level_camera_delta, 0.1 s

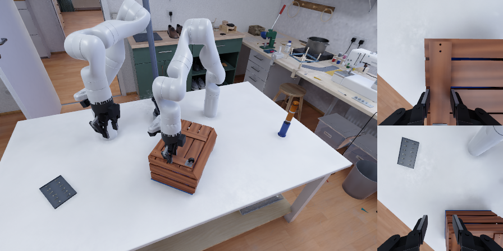R -290 508 573, 0 100 0, 37 0 93, 47. L -53 619 545, 0 100 0, 36 0 93, 36. Camera 807, 2 64 77, 100 -3 0

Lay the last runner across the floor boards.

R500500500500500500500 L498500499500500500490
